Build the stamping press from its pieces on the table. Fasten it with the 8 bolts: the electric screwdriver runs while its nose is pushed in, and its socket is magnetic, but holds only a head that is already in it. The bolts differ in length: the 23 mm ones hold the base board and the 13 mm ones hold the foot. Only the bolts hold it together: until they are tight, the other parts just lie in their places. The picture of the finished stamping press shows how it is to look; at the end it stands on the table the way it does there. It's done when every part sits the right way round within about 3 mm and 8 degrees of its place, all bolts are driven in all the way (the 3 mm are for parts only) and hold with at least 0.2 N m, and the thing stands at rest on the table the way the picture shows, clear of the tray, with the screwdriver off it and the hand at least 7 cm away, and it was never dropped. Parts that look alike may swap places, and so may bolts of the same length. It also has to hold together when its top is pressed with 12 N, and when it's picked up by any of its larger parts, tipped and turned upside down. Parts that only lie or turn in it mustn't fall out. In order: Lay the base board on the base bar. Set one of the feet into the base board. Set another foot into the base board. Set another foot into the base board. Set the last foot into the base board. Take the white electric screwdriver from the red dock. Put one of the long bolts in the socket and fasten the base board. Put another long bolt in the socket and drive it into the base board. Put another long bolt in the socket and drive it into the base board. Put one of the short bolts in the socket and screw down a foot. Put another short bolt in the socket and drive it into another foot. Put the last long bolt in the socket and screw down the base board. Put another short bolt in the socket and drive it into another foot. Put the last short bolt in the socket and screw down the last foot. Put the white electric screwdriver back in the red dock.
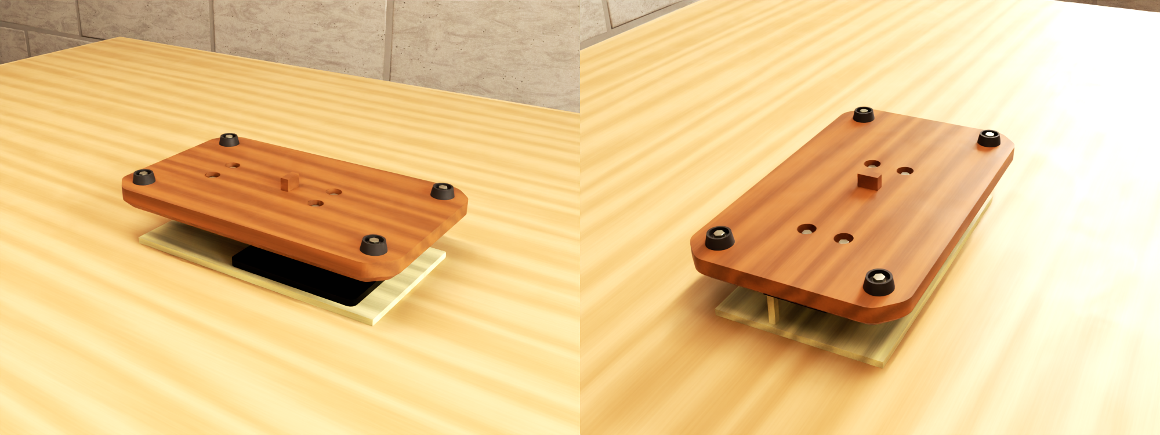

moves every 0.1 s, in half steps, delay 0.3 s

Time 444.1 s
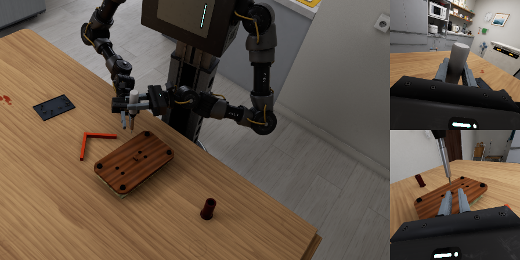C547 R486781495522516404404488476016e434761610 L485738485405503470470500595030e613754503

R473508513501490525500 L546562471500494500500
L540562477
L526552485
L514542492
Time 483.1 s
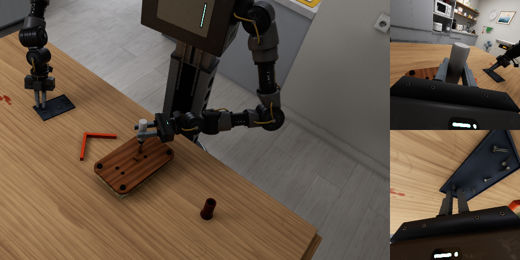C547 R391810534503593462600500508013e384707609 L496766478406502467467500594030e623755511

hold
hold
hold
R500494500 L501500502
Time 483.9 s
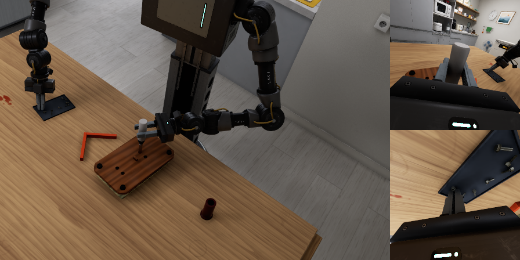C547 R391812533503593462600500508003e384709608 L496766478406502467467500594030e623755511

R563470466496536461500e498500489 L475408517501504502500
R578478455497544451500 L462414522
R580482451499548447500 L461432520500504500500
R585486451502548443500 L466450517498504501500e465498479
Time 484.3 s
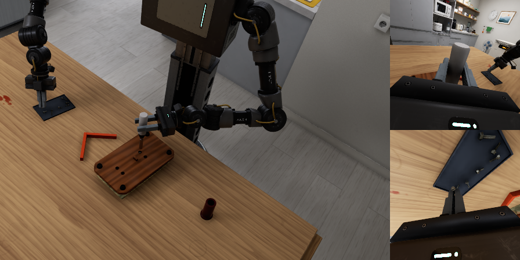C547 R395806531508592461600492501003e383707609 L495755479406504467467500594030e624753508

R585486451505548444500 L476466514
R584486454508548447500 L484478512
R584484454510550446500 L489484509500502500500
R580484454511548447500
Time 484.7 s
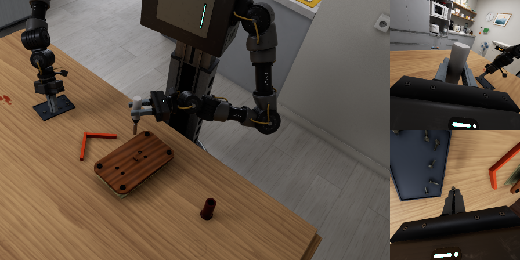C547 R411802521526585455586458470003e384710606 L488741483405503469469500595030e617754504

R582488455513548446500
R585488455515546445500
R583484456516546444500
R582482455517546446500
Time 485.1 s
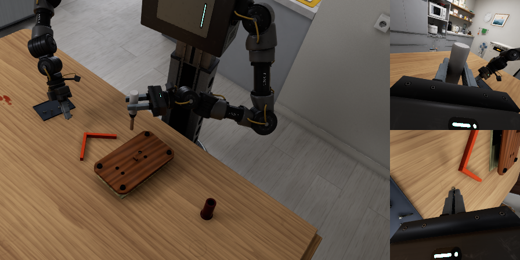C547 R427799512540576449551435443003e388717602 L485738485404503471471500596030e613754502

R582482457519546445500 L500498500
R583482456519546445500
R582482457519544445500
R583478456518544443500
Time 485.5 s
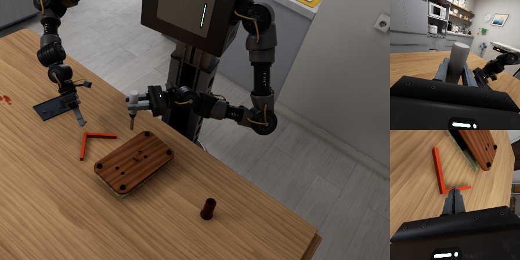C547 R443796503549565442504432427003e393726599 L485738485404503471471500596030e614754502

R586474457518544443500e549552488
R586468457518542443500
R585464455518540443500
R577464458516536447500
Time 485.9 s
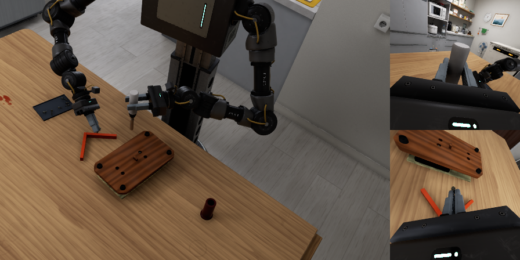C547 R460792494553554434458450425003e401737596 L485738484404503471471500596030e613754502

R567464464511532455500
R552470474508524465500
R538476485505516476500
R522480494504508486500
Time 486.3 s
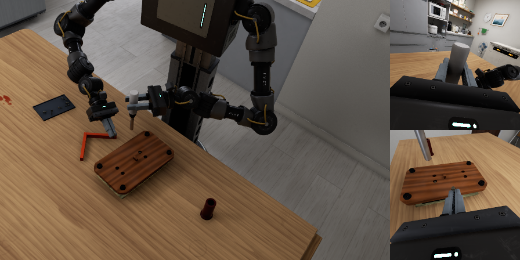C547 R476786485552542426425482437003e413747593 L485738484404503471471500596030e613754502

R513484502
R505490501
hold
hold
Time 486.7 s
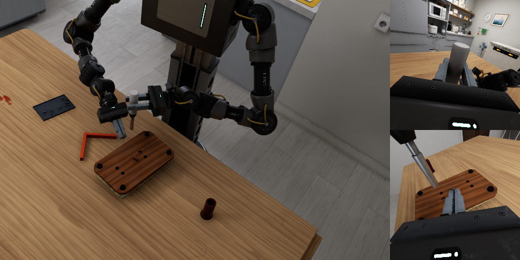C547 R485781482550536421415499447003e420753592 L485738484404503471471500596030e613754502

R501500502
hold
hold
hold
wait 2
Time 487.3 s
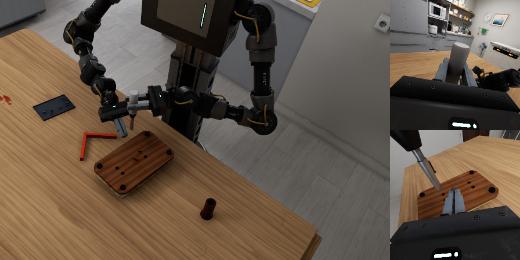C547 R485780482550536421415500447003e420753592 L485738484404503471471500596030e613754502

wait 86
R507498505504498502500
R517498513509496508500
R523496519513494511500
R522494517516494512500
R517492513512494509500
R512494509507494505500
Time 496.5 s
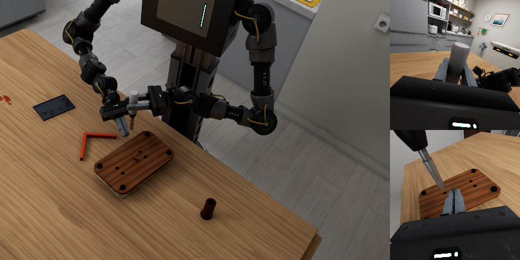C547 R487779483550541423416499445003e420752591 L485738484404503471471500596030e613754502

R506496506503494501500
R502496503
R499496503
R499494503
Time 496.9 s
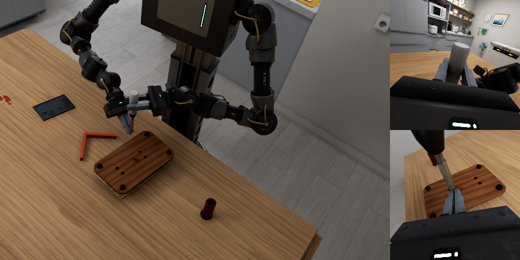C547 R491778486550549429419499442003e418751587 L485738484404503471471500596030e613754502

R500494500
R499496498
R501498497499496498500
R502498499499490498500
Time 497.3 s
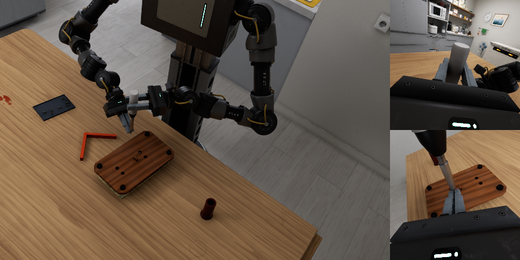C547 R491777486551549429419499441003e417750587 L485738485404503471471500596030e613754502

R501498502500486500500
R499498503498484501500
R499498503498484501500
R498498501500484500500
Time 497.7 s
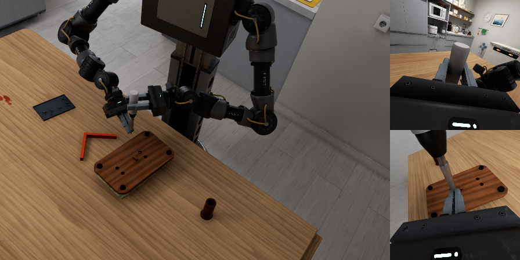C547 R491777486554548431422500438003e417749586 L485738484404503471471500596030e613754502

R498498501500492500500
R498500501500504500500
R500500500500512500500
R500498500500512500500
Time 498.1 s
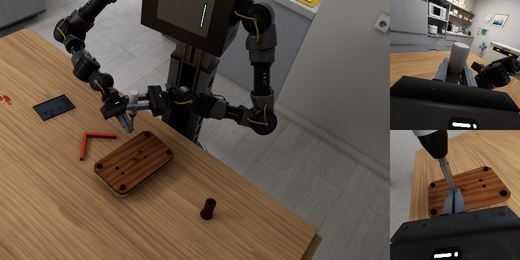C547 R491777486561548438429499430003e414746583 L485738485404503471470500596030e613754502

R500498500500512500500
R500500500500512500500
R500500500500510500500
R500500500500506500500
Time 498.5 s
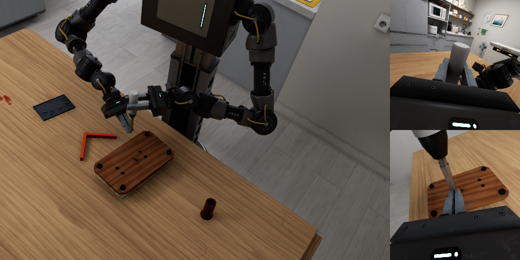C547 R491777486557548434425499434003e415747584 L485738485404502471471500596030e613754502

hold
hold
hold
hold
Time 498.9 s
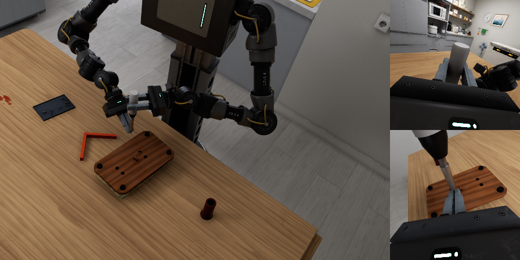C547 R491777486553548430421499439003e416749586 L485738484404503471471500596030e613754502

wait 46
R500500500500500500515
R500500500500500500513
hold
hold
R499500503
R493506511
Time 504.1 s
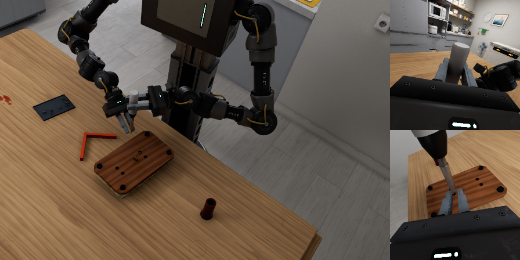C547 R491777486553548430421499439018e417749586 L485738484404503471471500596030e613754502

R482514524499498503500
R462520538494492513500
R444524546486484527500 L500500500
R433526548479476540500 L499504491500498500500
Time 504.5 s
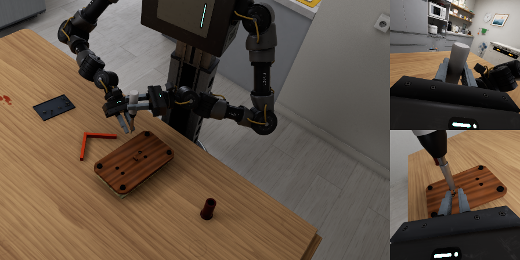C547 R490777487553548431421499439016e416749587 L485738484404503471471500596030e614754502

R433520544478470545500 L498508480500496500500
R445514532480472542500 L496516461500494500500
R457512522484478532500 L495524440500492500500
R476508511490488519500 L495532420502490499500
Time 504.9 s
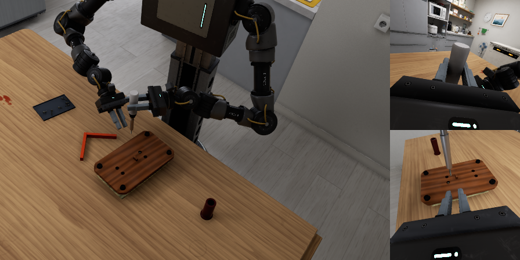C547 R480782495552551432429482432016e409745596 L485738484405503470470500595030e614753502

L495536408502490499500
L495538404500490500500
L495538408500490500500
L494536422500492500500
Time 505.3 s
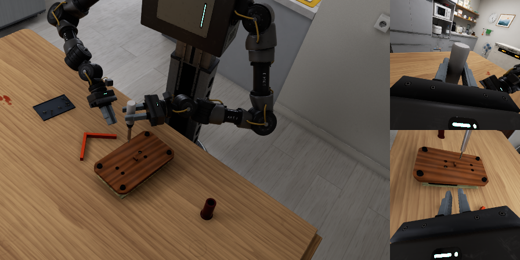C547 R471784500550555433447459426016e403739600 L484743473406503466465500594030e612753500

L495536440500494500500e484494484
L498534464499496498500
L501530486
L501524497
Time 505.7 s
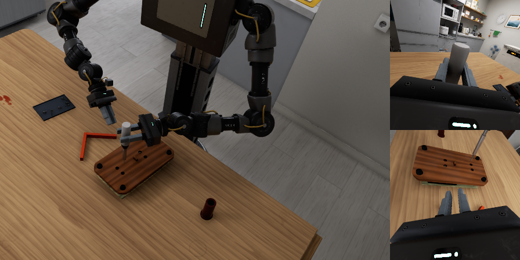C547 R471784500550556433447459426016e403739600 L483751455409503460460499592030e608751497

L501518502
hold
L501502502
hold
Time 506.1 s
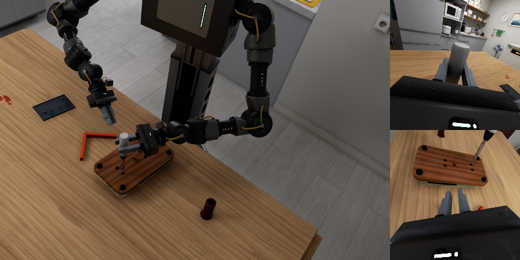C547 R471784500550555433447459426016e403739600 L482757450409504458458500591030e607751496

hold
hold
hold
hold
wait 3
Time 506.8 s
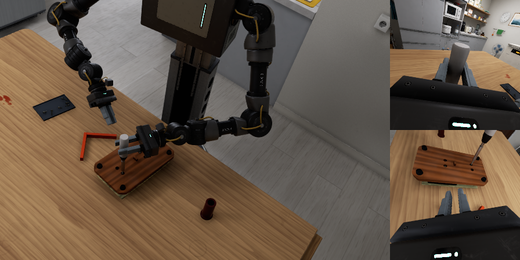C547 R471784500550555433447459426016e403739600 L483758450409504458458500591030e607752497

hold
hold
hold
hold
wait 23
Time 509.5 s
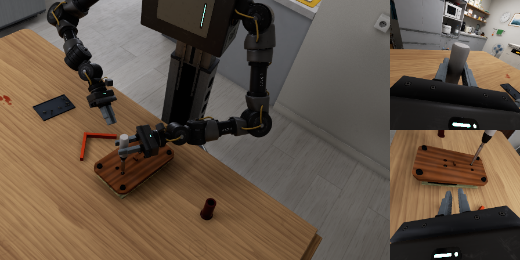C547 R471784500550555433447459426016e403739600 L483758450409504458458500591030e607752497

hold
hold
hold
hold
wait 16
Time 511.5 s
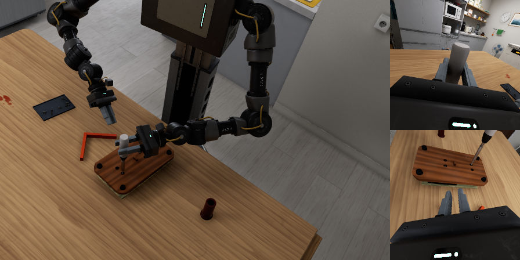C547 R471784500550555433447459426016e403739600 L483758450409504458458500591030e607752497

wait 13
L501502502
L501506502
L501506502
L500504500
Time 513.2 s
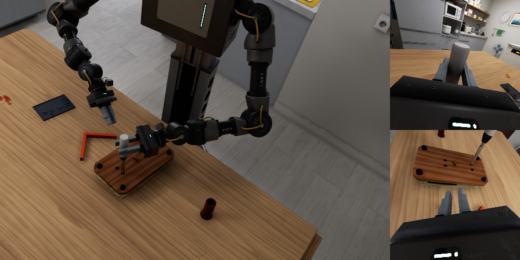C547 R471784500550555433447459426016e403739600 L483758450409504458458500591030e607752497

L500502500
L500502500
hold
hold
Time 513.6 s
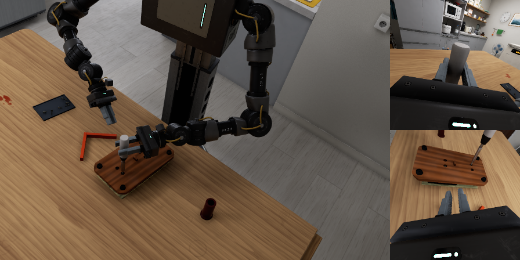C547 R471784500550555433447459426016e403739600 L483759450409504458458500591030e606752497

hold
hold
hold
hold
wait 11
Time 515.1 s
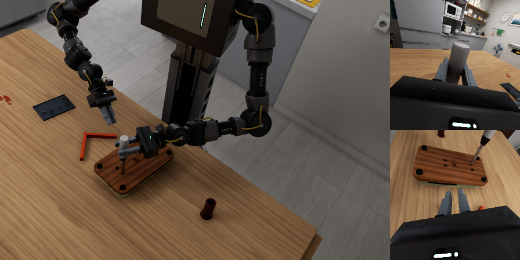C547 R471784500550555433447459426016e403739600 L483760450409504458458500591030e606752497

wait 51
R497500502499498503500 L501500502
R486502508496494509500e487484501 L501504502
R471506514492488518503 L501510502
R451512524487478533500 L500512500
R435518531484470544500 L501512502
R422520536480464553495 L501512502
R418522538479460556500 L501512502
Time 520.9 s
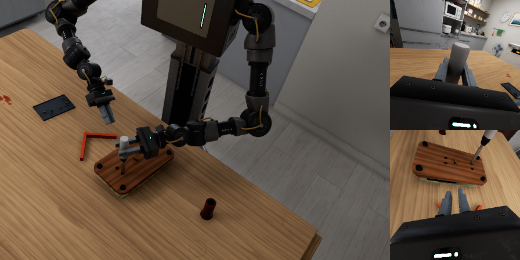C547 R469785501549557434453454425016e401737600 L483761450409504458458500591030e606752498

R417522541480456558500 L501510502
R419522540481454559500 L501510502
R420520537483454558500 L501512502
R419520535484452556500 L503514501502500499500
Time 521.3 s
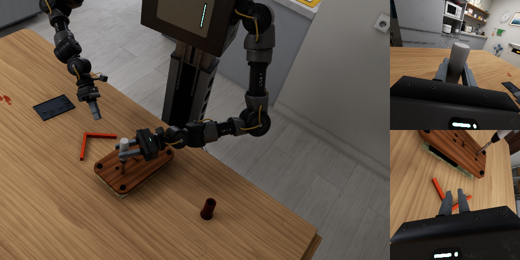C547 R454789508544564437489434425013e395729605 L483763451409503458458500591030e606753498

R421522534485450555500 L502514499
R423522531486450556500
R425524530488448555500
R426526531490448554500 L501512502
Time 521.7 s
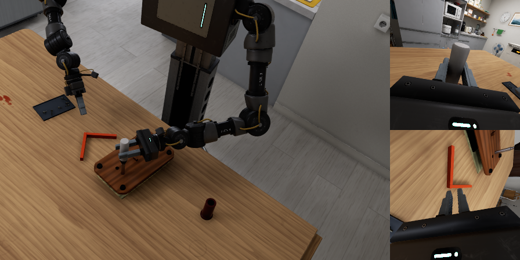C547 R438793516536573442539431439013e390720610 L483764451409503458458500591030e606753499

R428528532492446553500
R430528531493444552500
R434528529495444551500
R435528528496446549500
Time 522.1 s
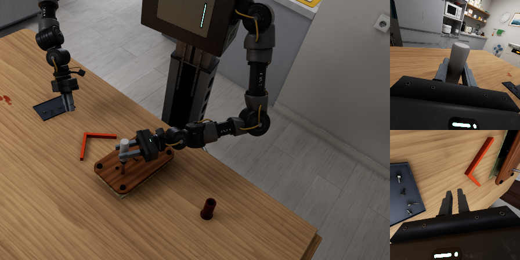C547 R423797522527580446579450465013e387714613 L483764451409503458458500591030e606753499

R443528521497450543500
R451528515500458537500 L500512500
R469528506501470525500
R481522499502482515500 L500512500
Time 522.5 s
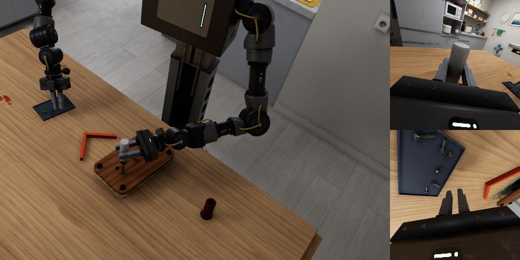C547 R410803528518586451598481502013e385710614 L483765451409503458458500591030e606753499

R492514498501492506500 L501512502
R496504498
L501514502
hold
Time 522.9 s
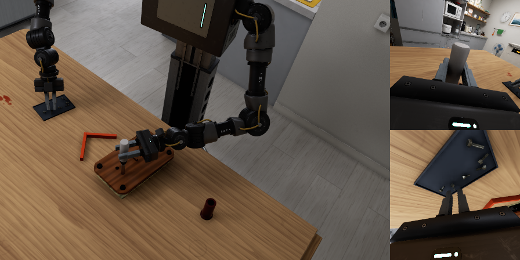C547 R403808530512588455597499524013e386711613 L483765451409503458458500591030e605753499

hold
L501512502
hold
L501514502
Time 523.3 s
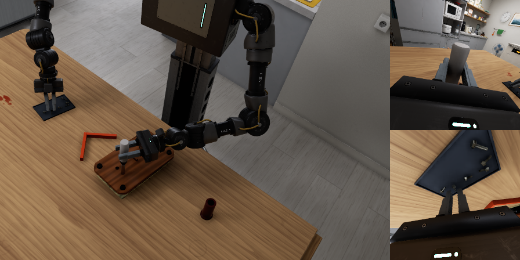C547 R402809530512589455597500525013e386711612 L483765451409503458458500591030e605754499

hold
hold
hold
hold
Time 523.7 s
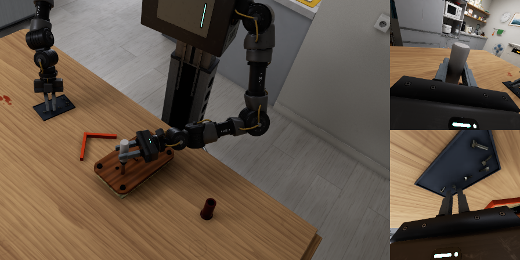C547 R402809530512589455597500525013e386711612 L483765451409503458458500591030e605754499

L501514502
hold
hold
L501514502
